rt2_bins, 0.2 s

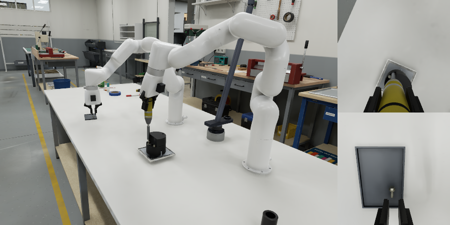R 509 -655 815, 0 0 -100, -98 19 0, 14. L 425 -22 1012, 9 -24 -97, -92 -40 1, 37. Camera 909 894 1305, -52 -80 -30, -84 54 3

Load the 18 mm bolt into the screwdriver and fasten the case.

0 128 128 128 128 128 128 215 128 127 127 128 128 128 254
